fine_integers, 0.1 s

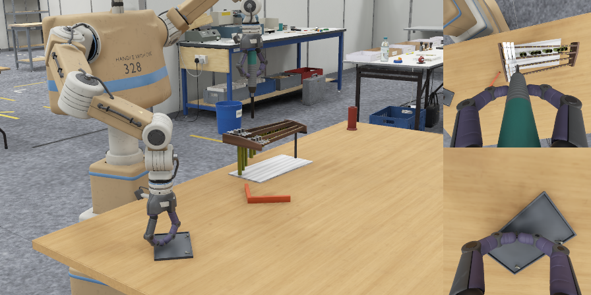R 384 -404 8, -1 0 -100, 23 97 0, 1, tips 0 -9 130, 0 8 131. L 387 219 346, 1 0 -100, 42 91 0, 24, tips 0 22 130, 0 -19 131. Base. Camera 1088 -1554 640, -40 87 -27, 91 41 -3
38436,-40374,769,-3658,-31075,1,117,0,-941,12993,0,837,13050,38654,21932,34570,6754,30614,-47,2365,0,2159,13050,0,-1865,13081,0,0,0

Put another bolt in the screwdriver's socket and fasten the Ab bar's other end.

38382,-40382,690,1794,-31231,21,0,0,-574,12790,0,328,12763,38634,21930,34640,6756,30614,-58,865,0,882,12338,0,209,11846,-2,8,5
